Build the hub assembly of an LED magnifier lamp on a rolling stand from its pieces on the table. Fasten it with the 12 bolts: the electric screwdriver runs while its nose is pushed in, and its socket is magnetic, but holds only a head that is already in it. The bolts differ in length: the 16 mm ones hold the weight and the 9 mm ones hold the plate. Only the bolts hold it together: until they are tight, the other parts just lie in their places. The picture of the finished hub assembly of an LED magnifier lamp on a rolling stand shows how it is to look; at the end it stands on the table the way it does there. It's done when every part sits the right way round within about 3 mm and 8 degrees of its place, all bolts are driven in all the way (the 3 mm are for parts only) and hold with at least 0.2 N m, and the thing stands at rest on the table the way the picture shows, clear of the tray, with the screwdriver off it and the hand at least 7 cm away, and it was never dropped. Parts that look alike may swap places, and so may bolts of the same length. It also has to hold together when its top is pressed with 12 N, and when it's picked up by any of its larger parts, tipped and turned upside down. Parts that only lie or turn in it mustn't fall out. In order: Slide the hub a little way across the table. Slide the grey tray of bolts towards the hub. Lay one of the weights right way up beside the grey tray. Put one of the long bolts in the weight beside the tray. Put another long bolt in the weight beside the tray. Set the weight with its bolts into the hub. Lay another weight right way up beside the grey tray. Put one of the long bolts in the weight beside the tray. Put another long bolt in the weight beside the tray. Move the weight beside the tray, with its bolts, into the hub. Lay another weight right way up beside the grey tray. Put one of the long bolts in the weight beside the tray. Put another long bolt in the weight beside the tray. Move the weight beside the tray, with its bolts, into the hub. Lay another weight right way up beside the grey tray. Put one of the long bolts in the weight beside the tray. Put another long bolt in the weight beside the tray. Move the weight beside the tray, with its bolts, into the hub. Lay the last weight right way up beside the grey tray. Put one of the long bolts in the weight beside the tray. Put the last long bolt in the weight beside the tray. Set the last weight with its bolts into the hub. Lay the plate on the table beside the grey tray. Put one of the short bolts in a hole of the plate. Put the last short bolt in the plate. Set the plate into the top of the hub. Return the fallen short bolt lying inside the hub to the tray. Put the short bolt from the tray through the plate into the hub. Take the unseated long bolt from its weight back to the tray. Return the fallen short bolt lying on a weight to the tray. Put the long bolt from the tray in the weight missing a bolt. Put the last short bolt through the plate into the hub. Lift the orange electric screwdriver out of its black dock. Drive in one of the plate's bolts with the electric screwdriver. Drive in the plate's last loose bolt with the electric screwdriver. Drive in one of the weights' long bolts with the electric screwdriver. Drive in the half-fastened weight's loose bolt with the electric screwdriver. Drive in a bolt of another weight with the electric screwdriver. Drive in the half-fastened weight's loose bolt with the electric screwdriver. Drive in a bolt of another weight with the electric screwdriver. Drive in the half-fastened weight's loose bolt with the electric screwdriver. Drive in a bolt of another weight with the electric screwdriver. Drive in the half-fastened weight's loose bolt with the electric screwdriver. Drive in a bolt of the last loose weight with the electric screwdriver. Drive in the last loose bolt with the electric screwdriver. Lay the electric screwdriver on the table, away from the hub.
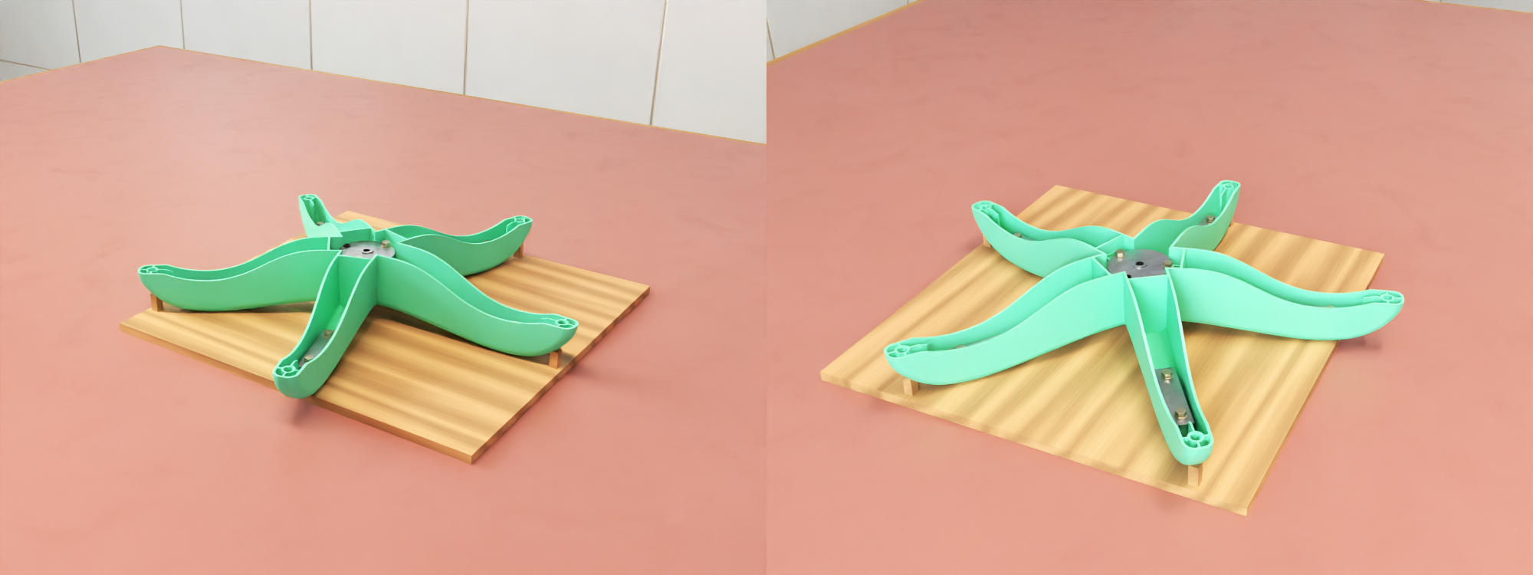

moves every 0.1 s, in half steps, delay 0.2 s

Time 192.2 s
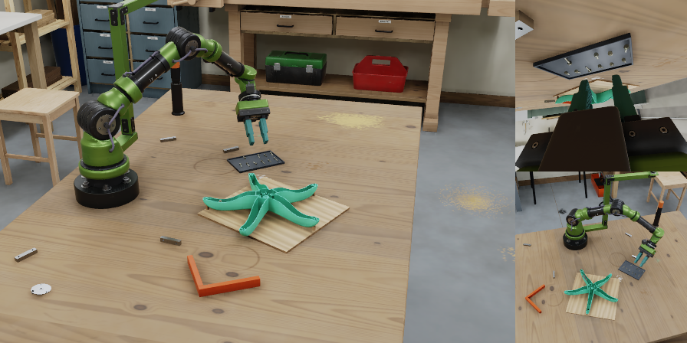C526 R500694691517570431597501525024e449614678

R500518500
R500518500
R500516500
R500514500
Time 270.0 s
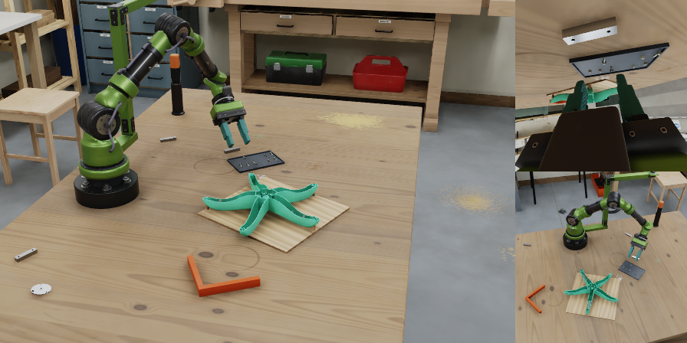C526 R487694689532569435589501545037e443603673

R517498463503506499500
R508500481
hold
hold
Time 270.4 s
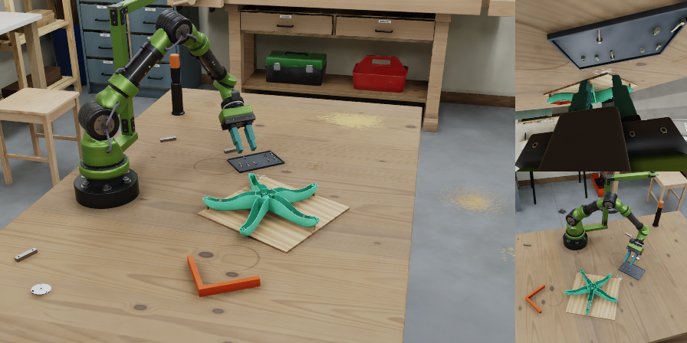C526 R492693676528571435592500540032e445599666

hold
Re487496516
hold
hold
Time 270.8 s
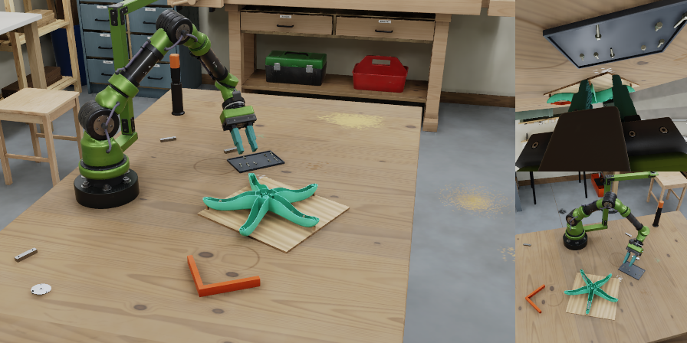C526 R492694676528571435592500540032e445599666

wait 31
R500500500500500500478
R500504500500498500500
R500512500
R500516500500498500500
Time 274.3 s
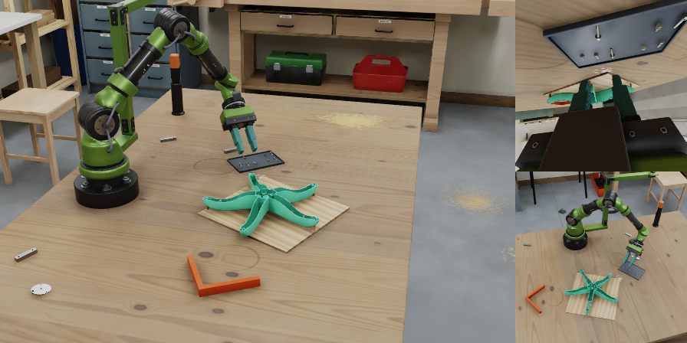C526 R492694676528571435592500540032e443599667

R500518500
R500518500
R500516500
R500514500
